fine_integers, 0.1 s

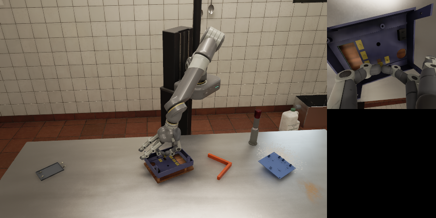R 265 -551 54, -16 -12 -98, -58 -79 19, 0, tips 0 -13 158, 30 117 164, 0 8 160, -30 116 164. Base. Camera 982 -1346 883, -59 66 -47, 75 66 -2
26508,-55057,5423,28195,-9366,-1666,0,0,-1282,15772,3034,11711,16361,0,849,16044,-3034,11596,16390,0,0,0

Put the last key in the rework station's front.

26531,-55052,4852,28308,-9214,-1464,0,0,-1140,15694,3034,11891,16176,0,670,16012,-3034,11642,16357,-1,0,0
